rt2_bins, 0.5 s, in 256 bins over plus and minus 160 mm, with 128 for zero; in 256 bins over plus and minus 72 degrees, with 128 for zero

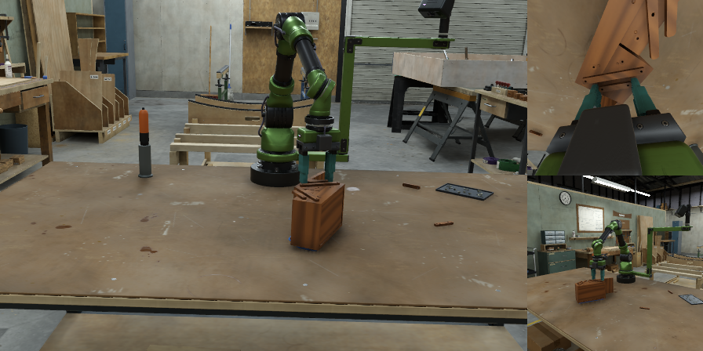R 423 91 127, 1 0 -100, 30 -95 0, 56. Camera 1688 -30 473, -97 -1 -26, -1 100 3

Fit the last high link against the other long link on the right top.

0 128 128 129 128 128 128 61
